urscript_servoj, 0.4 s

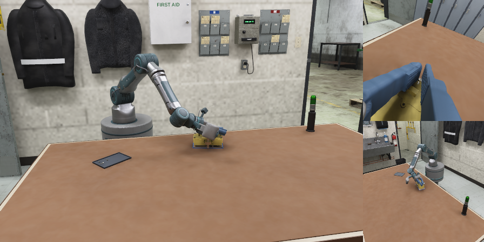R joints -56 52 82 84 61 50, 249 717 73, -56 72 -40, 78 62 2, 6. Torso joints 17. Base. Camera 1638 1038 550, -89 -35 -28, -36 93 -2
servoj([-0.9859, 0.8992, 1.4295, 1.4731, 1.0568, 0.8759])
rq_move(239)
set_torso([0.017])
set_base([0.000, 0.000, 0.0000])

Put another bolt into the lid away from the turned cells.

servoj([-0.9860, 0.8949, 1.4372, 1.4796, 1.0511, 0.8741])
rq_move(206)
set_base([0.000, 0.000, -0.0001])
